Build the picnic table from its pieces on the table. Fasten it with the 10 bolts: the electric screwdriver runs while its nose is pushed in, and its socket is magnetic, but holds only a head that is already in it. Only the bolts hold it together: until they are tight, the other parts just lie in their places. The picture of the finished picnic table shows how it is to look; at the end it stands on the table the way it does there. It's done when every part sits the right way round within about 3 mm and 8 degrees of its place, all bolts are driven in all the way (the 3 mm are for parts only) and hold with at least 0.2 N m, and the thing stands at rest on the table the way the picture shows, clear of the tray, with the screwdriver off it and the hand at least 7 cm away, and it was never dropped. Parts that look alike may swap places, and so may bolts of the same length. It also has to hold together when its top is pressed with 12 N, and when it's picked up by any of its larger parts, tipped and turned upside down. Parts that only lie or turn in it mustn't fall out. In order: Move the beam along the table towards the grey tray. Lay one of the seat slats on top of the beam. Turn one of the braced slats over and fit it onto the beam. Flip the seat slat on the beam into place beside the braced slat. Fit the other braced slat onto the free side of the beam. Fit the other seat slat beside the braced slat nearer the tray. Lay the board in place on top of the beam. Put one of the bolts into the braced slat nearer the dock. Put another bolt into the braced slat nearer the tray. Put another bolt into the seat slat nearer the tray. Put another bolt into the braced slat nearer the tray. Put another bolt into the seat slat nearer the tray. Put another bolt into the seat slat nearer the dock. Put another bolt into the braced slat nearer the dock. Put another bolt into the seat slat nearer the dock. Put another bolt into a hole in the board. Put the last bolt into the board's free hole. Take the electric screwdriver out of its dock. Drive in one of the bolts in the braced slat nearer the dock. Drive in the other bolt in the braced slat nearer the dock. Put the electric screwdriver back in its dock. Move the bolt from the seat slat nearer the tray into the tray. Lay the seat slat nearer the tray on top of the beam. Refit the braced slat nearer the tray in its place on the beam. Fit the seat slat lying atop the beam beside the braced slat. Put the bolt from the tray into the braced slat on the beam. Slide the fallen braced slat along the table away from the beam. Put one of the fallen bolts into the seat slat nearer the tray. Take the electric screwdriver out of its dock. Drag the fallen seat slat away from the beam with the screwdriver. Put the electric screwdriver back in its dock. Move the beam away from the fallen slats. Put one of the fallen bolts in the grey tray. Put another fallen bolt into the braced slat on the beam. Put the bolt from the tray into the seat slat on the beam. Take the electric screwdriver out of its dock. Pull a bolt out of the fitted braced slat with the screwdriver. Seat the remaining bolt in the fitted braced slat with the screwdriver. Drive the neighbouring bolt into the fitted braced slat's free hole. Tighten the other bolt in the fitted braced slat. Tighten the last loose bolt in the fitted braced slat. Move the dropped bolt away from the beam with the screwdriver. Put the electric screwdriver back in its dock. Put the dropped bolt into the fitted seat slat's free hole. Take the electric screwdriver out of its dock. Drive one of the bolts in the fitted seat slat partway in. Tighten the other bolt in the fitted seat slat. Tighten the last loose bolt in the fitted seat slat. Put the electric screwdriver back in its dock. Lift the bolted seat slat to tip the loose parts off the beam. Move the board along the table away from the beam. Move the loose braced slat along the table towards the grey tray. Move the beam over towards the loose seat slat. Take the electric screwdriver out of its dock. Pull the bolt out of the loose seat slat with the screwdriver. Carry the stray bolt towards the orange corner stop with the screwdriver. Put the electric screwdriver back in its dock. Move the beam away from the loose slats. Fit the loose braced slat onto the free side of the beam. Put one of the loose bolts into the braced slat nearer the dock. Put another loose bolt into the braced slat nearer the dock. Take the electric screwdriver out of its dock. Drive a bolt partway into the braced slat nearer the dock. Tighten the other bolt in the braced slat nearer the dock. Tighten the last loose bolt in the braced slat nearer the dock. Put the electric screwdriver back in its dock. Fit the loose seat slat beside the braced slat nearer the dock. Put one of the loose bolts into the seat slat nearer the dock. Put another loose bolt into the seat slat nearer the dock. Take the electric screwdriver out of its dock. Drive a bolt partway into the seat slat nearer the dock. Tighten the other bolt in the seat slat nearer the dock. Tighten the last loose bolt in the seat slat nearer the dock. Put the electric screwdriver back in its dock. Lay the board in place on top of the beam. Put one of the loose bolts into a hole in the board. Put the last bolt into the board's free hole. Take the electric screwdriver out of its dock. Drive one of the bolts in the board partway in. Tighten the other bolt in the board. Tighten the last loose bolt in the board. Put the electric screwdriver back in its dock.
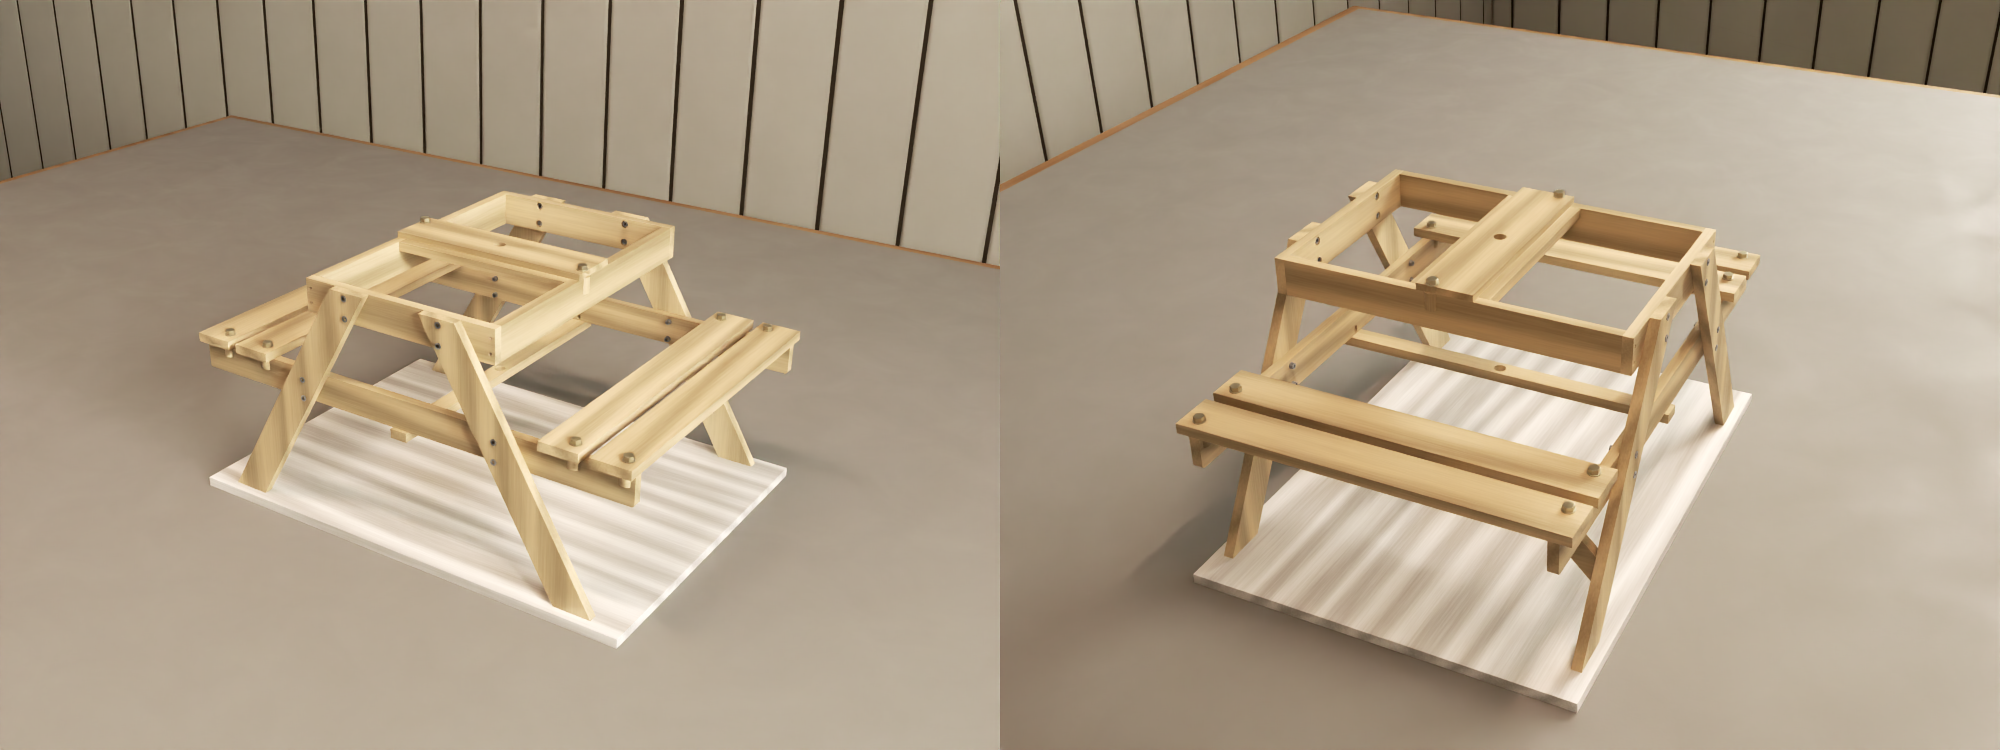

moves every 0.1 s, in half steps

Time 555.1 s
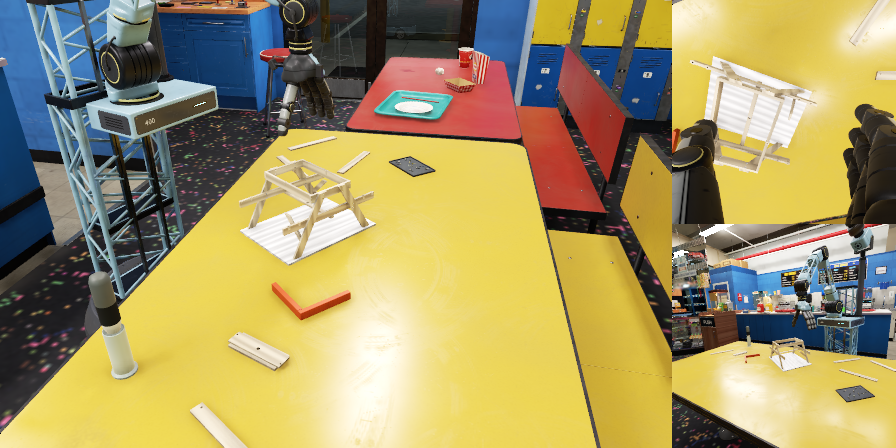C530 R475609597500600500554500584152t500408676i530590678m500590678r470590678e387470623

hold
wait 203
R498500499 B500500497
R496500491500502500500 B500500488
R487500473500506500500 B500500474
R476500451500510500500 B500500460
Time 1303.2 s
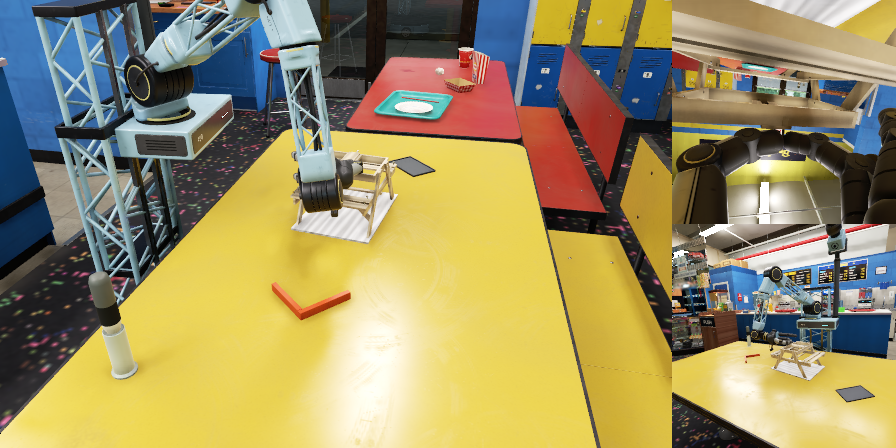C530 R498635579511516598401507510000t500487658i530611668m500509660r470610668e465515541

Rt500501500m500499500
Rt500499500m500500501
Rm500501500
Rt500498500m500501500
Rt500498500i500504497m500504500r500504497
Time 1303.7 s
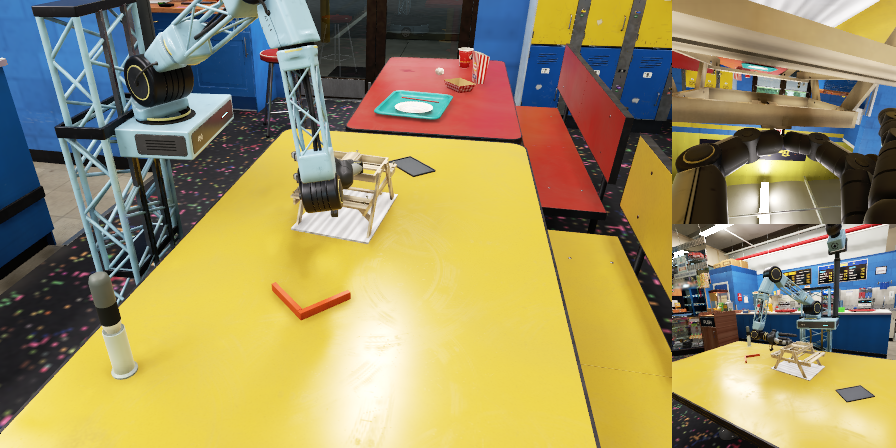C530 R498635579511516598401508510000t500487658i530611668m500509660r470610668e464515540

Ri500509494r500509494
Ri500511492r500511492
Ri500509493r500509493
Ri500505495r500505495
Rr500503497
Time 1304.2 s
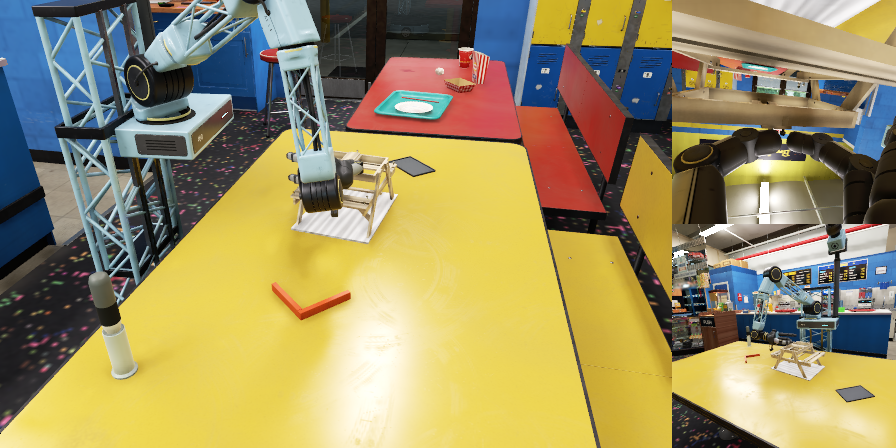C530 R498635579511516598401508510004t500485658i530622659m500513660r470622660e464515540

Ri500503497r500502498
Ri500503497
Ri500503497r500501499
Ri500503497
Ri500503497
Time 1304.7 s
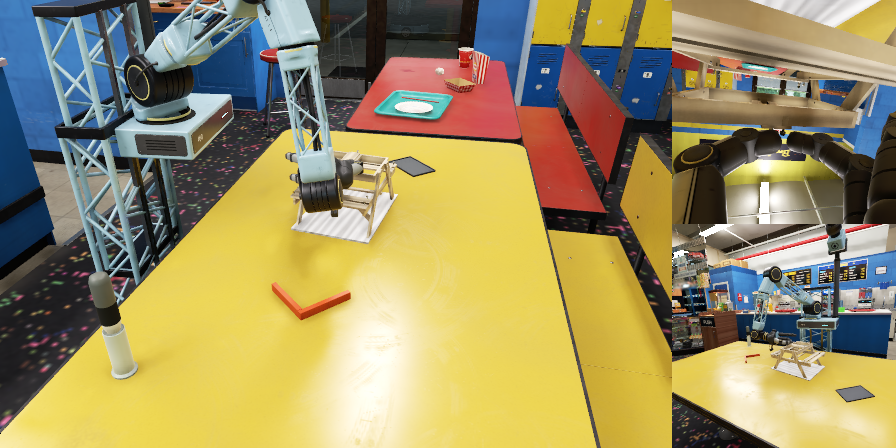C530 R498635579511516598401508510004t500485658i530619662m500513660r470624657e464515540

Ri500503497
hold
Ri500503497
hold
hold
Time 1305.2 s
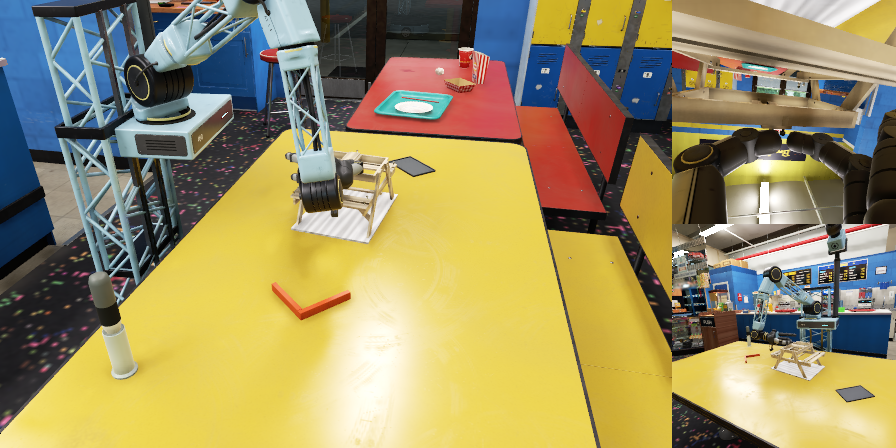C530 R498635579511516598401508510004t500485658i530616665m500513660r470624657e464515540

Ri500506495
Ri500506495
hold
Ri500505496
Ri500505496
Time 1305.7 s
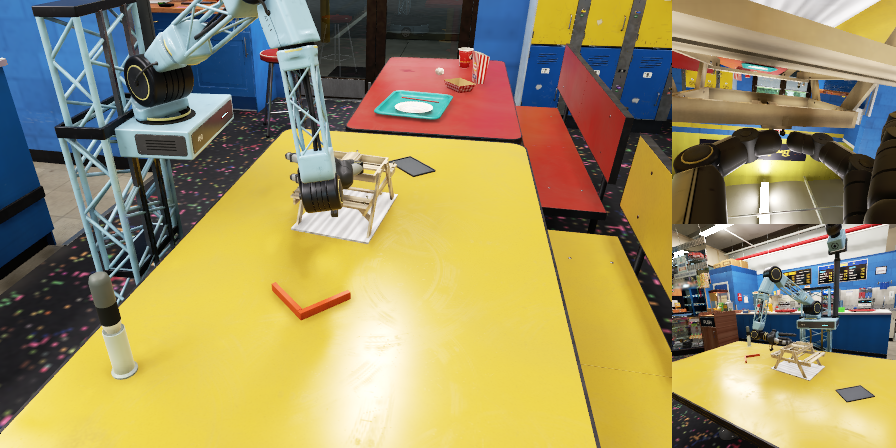C530 R498635579511516598401508510004t500485658i530619662m500513660r470624657e464515540

Ri500505496
Ri500504496
hold
Ri500503497
Ri500505496
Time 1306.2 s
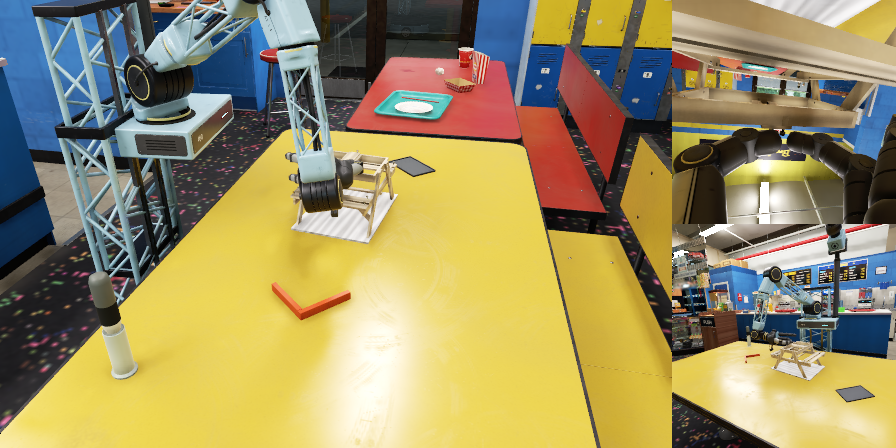C530 R498635579511516598401508510004t500485658i530621660m500513660r470624657e464515540

hold
Ri500503497
hold
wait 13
R498498499
R499492497
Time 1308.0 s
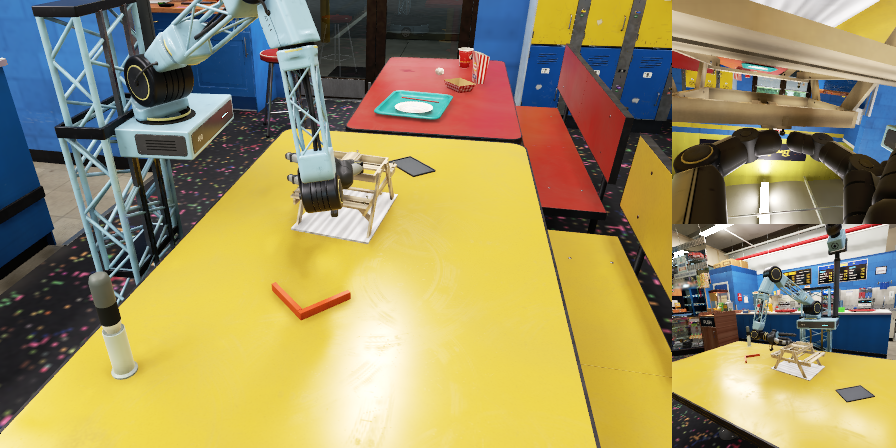C530 R498635579511516598401508510004t500485658i530625656m500513660r470624657e464514540

R500486496
R498482495
R495478493498498495500
R487472491493496487500
R475472491485494476500
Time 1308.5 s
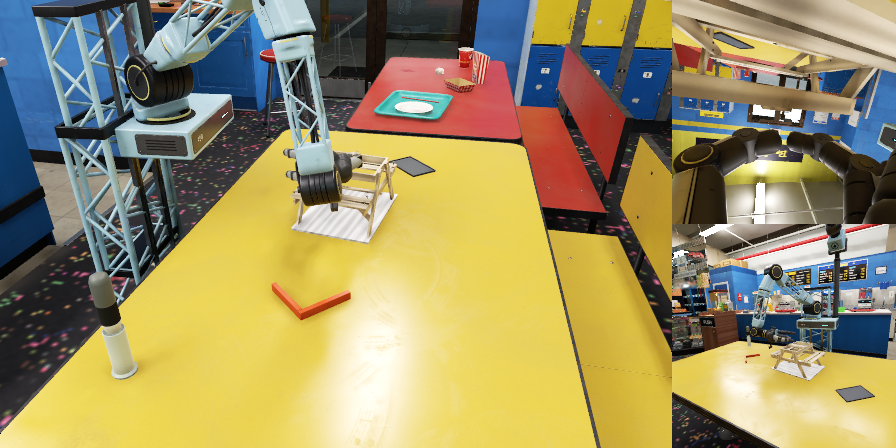C530 R497630577511517598401511509004t500485658i530625656m500513660r470624657e461509542

R463478496478490465500
R454486501470486454500
R448494504467484448500
R442502507464484444500
R442512507463484446500
